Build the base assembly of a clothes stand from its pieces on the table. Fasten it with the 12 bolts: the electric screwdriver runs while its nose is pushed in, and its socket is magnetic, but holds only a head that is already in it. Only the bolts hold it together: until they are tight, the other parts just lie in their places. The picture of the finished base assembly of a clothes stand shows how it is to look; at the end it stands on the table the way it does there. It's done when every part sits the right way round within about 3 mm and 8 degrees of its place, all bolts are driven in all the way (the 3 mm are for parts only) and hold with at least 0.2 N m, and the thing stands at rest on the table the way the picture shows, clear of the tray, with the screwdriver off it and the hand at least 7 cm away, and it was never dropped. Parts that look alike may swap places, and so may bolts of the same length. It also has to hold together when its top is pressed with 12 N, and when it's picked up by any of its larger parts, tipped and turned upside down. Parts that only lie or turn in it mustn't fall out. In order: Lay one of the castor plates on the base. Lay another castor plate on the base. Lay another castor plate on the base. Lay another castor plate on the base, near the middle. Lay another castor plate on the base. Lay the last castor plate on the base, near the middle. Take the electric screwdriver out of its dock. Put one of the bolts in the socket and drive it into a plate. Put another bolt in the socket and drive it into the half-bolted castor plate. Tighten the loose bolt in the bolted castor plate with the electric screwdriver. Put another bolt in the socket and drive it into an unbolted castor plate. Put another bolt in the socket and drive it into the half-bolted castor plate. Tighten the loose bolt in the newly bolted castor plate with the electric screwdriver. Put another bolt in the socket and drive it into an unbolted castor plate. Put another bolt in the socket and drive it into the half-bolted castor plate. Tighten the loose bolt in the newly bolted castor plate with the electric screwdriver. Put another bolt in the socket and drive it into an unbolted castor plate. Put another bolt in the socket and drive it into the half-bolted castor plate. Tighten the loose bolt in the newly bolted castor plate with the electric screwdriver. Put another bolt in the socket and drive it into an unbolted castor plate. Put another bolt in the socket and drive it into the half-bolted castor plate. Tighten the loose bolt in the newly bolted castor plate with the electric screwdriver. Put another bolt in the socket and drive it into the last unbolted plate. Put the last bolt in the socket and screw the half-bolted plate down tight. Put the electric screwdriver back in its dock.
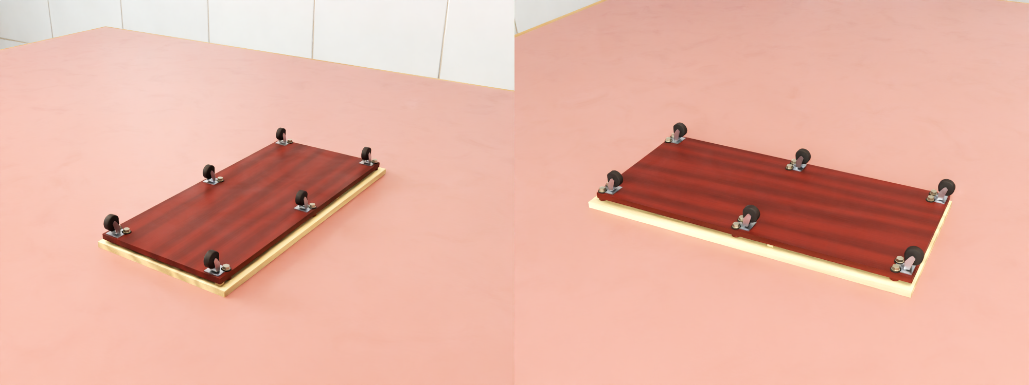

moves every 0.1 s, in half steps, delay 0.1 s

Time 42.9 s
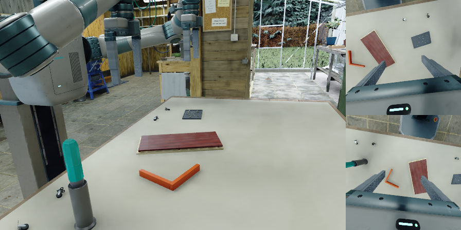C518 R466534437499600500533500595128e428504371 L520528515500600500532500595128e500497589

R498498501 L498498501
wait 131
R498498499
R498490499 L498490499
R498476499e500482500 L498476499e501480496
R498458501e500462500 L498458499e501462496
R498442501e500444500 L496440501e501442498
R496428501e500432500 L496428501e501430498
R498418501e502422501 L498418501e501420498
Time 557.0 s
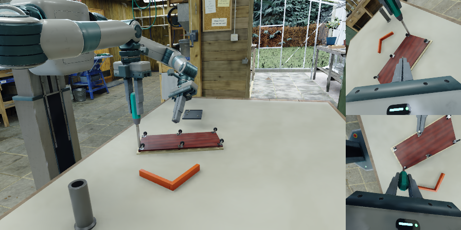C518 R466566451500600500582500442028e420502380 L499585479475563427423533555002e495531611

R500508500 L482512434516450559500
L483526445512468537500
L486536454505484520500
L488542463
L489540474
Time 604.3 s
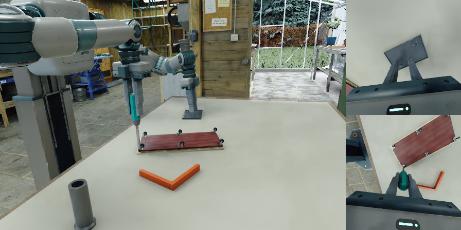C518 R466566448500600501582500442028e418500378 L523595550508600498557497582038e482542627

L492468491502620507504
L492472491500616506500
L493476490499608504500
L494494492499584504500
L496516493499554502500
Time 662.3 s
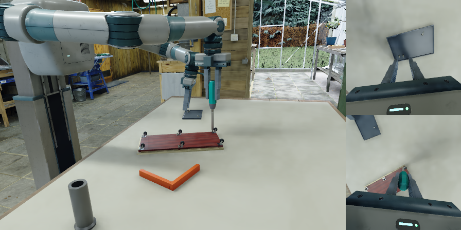C518 R538564483500600500582500442028e465496437 L514598567484599505483503401036e487520639

L501498496505430489500
R497500497 L503498497503428490500
L503500497503428490496
R498502499 L503500497502426492500
R498502501 L504500495502428492500e493502508
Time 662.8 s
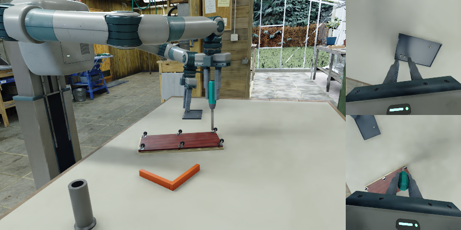C518 R537565483500600500581500442028e465497437 L515598566489599501531505405032e485521641

R496502501 L504500495500426492500
R496502499 L504500495500428492495
L503500497500426494500
L505498497498428493500
L503498497497426495500
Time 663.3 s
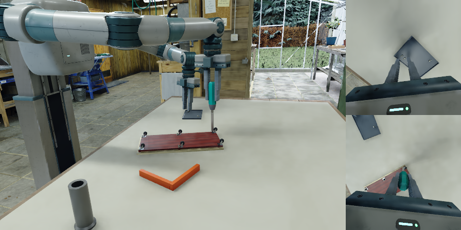C518 R537565483500600500582500442028e465497437 L516598565494600497573503432027e483522644

L503498497497428495496
L501500496497426497500
L502500494497428497497
L501500496495428496500
L504498495495428496500
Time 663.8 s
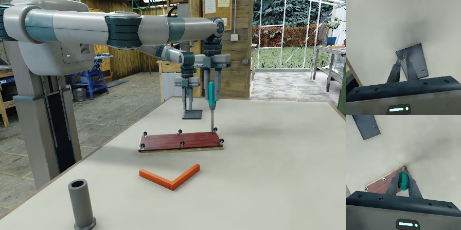C518 R537565483500600500582500442028e465497437 L517599565499600493597499475020e480524646

L504498495495426496500
L504500495494426498496
L504500495492426498500
L503500497492428500497
L503498497492428500500
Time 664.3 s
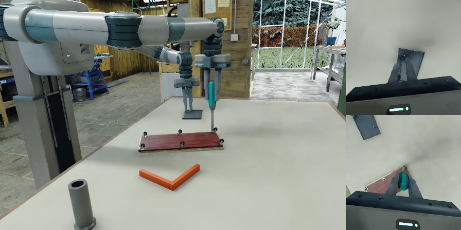C518 R537565483500600500582500442028e465497437 L518599564505599490597498525013e477527648

L501500496492432500500
L503500497492442500500
L501504496494456500500
L501506498
L499508498498486499500
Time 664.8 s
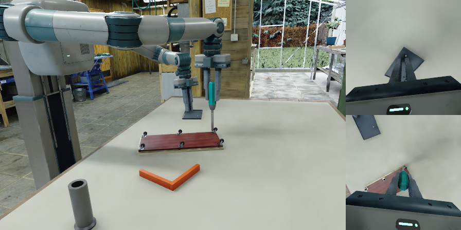C518 R537565483500600500582500442028e465497437 L518599564509599488582500557013e475529648

L496510499
L496508499
L498506499
L501504498
L501504498
